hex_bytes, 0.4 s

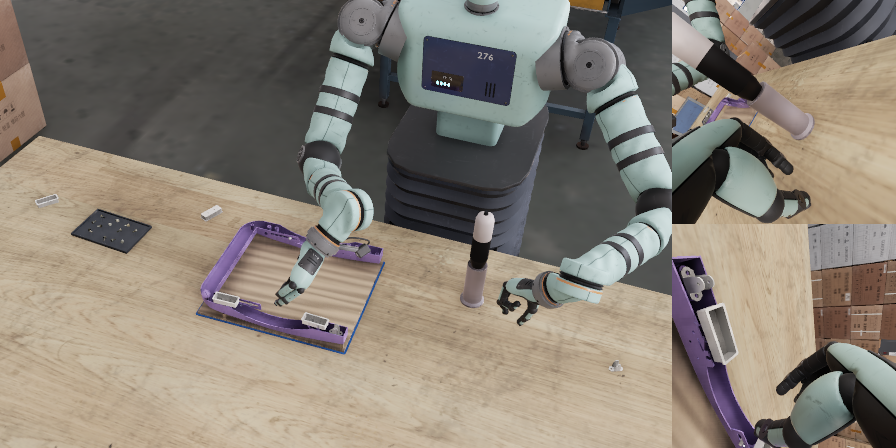R -93 1038 1033, -56 81 19, -32 0 -95, 18, tips 13 18 104, 13 60 105, 5 36 62. L 340 1074 1014, -7 100 2, 71 7 -70, 11, tips 12 -23 105, 13 -56 105, 6 -37 62. Base. Camera 1132, 0 64 77, 100 -1 0

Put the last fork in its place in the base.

800800800800800800C888008008008008008008008008008CBA007E27AB830B94DE0800800800800800800800800800800800800
